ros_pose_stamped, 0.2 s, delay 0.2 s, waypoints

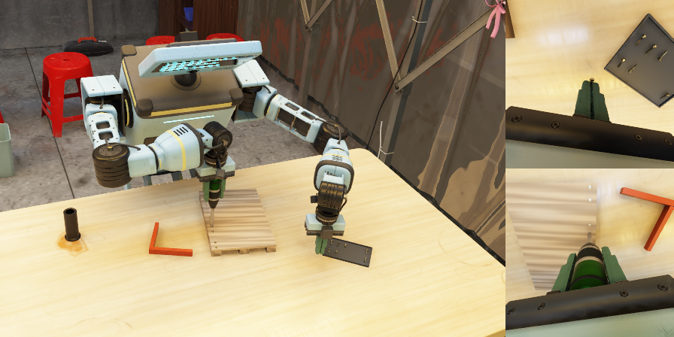R 377 12 154, 0 0 -100, 0 -100 0, 38. L 606 277 46, 0 0 -100, 34 94 0, 2. Base. Camera 1657 -544 1150, -74 40 -54, 42 90 9
right_pose: {position: {x: 0.3769, y: 0.0120, z: 0.1536}, orientation: {x: 1.000, y: 0.002, z: 0.002, w: 0.000}}
right_gripper: {position: 0.0377}
left_pose: {position: {x: 0.6063, y: 0.2770, z: 0.0463}, orientation: {x: -0.174, y: -0.985, z: 0.002, w: 0.000}}
left_gripper: {position: 0.0018}
base: {forward: 0.0000, left: 0.0000, turn_left: 0.000}

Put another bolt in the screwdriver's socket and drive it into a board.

right_pose: {position: {x: 0.3769, y: 0.0109, z: 0.1537}, orientation: {x: 1.000, y: 0.005, z: 0.002, w: -0.003}}
right_gripper: {position: 0.0003}
left_pose: {position: {x: 0.6043, y: 0.2654, z: 0.0464}, orientation: {x: -0.118, y: -0.993, z: 0.002, w: 0.000}}
left_gripper: {position: 0.0003}
base: {forward: -0.0007, left: -0.0002, turn_left: 0.000}
